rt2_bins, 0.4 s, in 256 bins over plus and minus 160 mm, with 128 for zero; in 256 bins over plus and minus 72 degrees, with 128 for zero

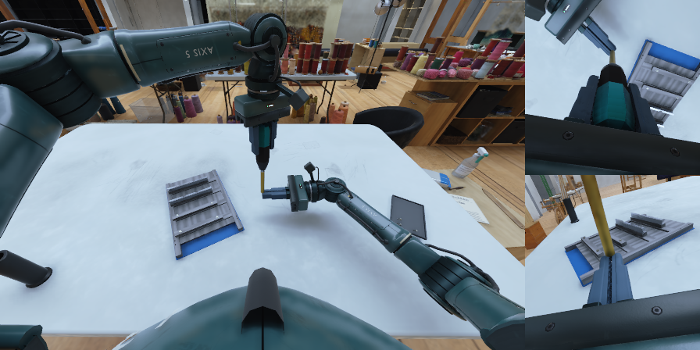R 480 -10 83, 0 100 -9, 100 0 0, 2. L 479 -1 260, 1 1 -100, -54 84 0, 34. Base. Head 0 42. Camera 113 0 494, 74 0 -67, 0 -100 0

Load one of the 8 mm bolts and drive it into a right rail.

0 128 128 128 132 128 129 255 128 128 130 128 128 128 254 128 128 128 128 128
